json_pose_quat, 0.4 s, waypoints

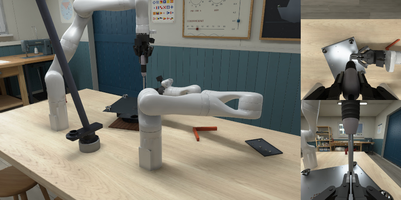R 431 -23 186, 0 100 -9, 100 0 0, 2. L 430 -3 373, 0 1 -100, 0 -100 -1, 31. Camera -679 -907 599, 75 58 -31, 61 -79 -2
{"right": {"position": [0.431, -0.023, 0.186], "rotation": [0.476, -0.522, -0.523, -0.476], "gripper": 0.002}, "left": {"position": [0.430, -0.003, 0.373], "rotation": [0.003, -1.000, -0.001, 0.001], "gripper": 0.031}}

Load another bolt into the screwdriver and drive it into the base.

{"right": {"position": [0.431, -0.022, 0.187], "rotation": [0.477, -0.522, -0.522, -0.477]}, "left": {"position": [0.431, -0.002, 0.374], "rotation": [0.001, -1.000, 0.000, 0.002], "gripper": 0.021}}
